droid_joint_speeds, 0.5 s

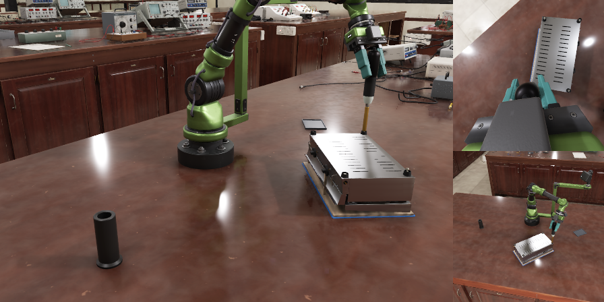R joints 1 27 64 88 -87 101 68, 392 243 271, 45 -26 -86, -50 -86 0, 39. Camera 789 -906 479, -58 74 -35, 79 62 0

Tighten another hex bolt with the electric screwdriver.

[0.02, -0.01, 0.00, 0.01, 0.01, -0.02, 0.00, 0.69]
